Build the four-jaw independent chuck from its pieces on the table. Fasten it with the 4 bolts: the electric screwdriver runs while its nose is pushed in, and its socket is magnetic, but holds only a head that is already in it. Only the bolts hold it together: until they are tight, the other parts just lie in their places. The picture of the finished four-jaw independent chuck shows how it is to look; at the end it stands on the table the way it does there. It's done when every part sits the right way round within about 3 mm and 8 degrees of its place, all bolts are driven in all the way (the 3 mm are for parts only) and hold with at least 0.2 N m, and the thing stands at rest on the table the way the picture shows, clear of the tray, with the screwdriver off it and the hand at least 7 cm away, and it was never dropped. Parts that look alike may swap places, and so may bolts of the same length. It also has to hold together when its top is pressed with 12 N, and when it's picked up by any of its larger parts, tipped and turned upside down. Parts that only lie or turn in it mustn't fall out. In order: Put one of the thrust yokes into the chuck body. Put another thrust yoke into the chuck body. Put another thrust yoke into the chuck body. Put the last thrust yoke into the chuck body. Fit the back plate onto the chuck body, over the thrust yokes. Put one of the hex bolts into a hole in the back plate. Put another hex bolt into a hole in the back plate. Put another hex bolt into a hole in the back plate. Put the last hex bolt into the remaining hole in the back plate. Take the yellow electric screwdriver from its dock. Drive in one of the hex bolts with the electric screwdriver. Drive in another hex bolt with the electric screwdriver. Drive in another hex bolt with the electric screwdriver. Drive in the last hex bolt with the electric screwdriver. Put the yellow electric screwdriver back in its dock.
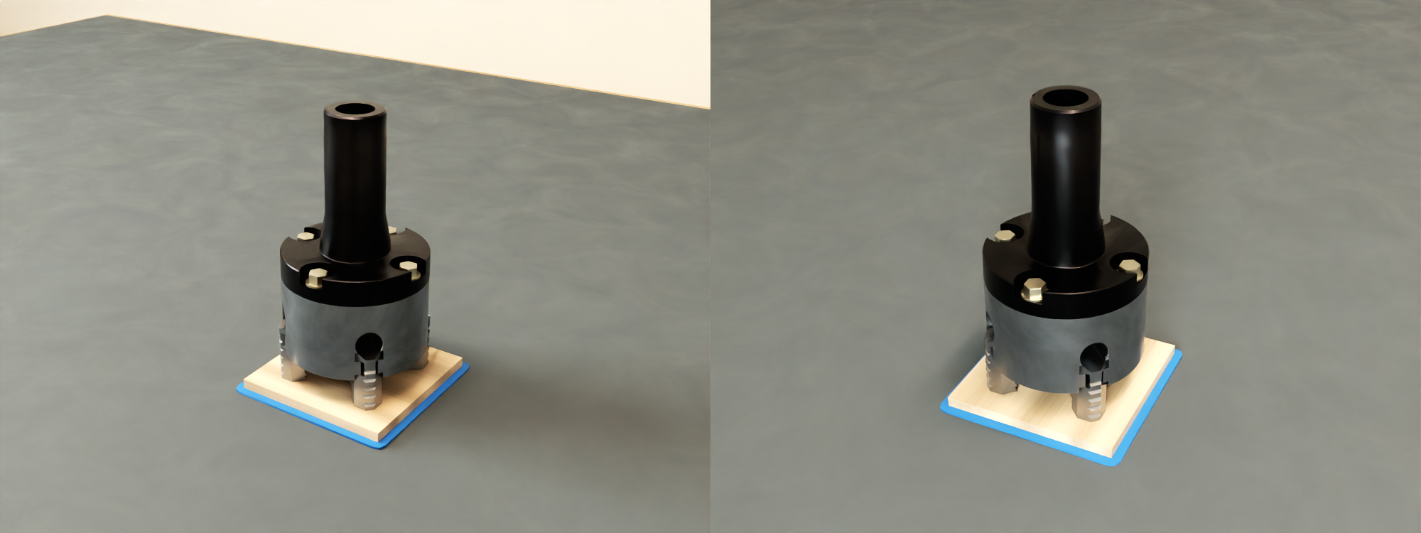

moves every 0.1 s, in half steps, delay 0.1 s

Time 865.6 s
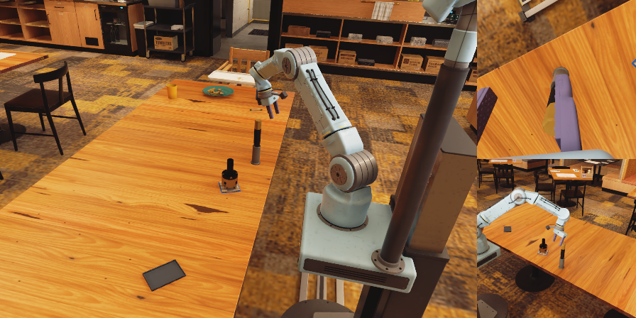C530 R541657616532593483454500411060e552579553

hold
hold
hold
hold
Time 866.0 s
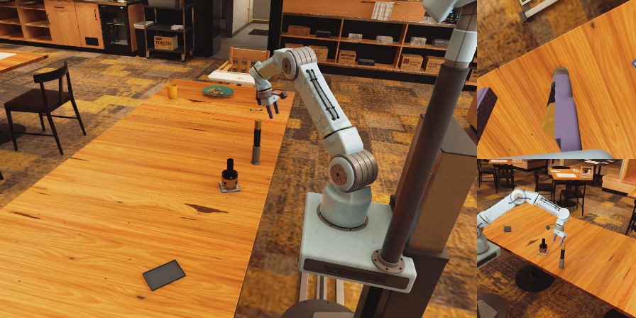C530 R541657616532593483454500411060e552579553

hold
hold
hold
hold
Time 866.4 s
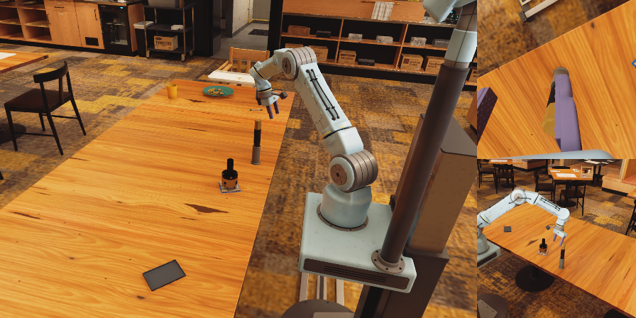C530 R541657616532593483454500411060e552579553

done
